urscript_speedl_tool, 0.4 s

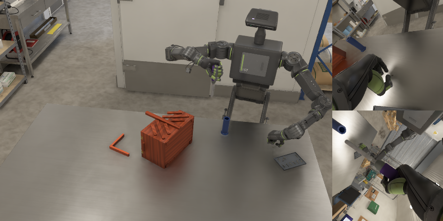R 297 921 1514, 35 23 -91, 91 17 39, 0, tips 36 63 103, 20 35 71, 5 34 70, -9 31 65, -21 38 55. L 648 1312 1429, 7 100 5, 64 0 -77, 1, tips 18 -36 106, 18 -59 108, 6 -43 74, -10 -40 66, -21 -39 59. Base. Camera 2090, 1 60 80, 100 -1 0

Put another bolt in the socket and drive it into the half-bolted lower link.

speedl(in_tool([-0.001, 0.002, 0.001, 0.00, 0.00, 0.00]), a=5) # right
rq_move(255) # right
set_thumb([0.000, 0.000, 0.000]) # right
set_index([0.000, 0.000, 0.000]) # right
set_middle([0.000, 0.000, 0.000]) # right
set_ring([0.000, 0.000, 0.000]) # right
set_little([0.000, 0.000, 0.000]) # right
speedl(in_tool([0.014, 0.006, -0.005, 0.12, -0.15, -1.38]), a=5) # left
rq_move(252) # left
set_thumb([0.000, 0.000, 0.000]) # left
set_index([0.000, 0.000, 0.000]) # left
set_middle([0.000, 0.000, 0.000]) # left
set_ring([0.000, 0.000, 0.000]) # left
set_little([0.000, 0.000, 0.000]) # left
set_base([0.000, 0.000, 0.000])
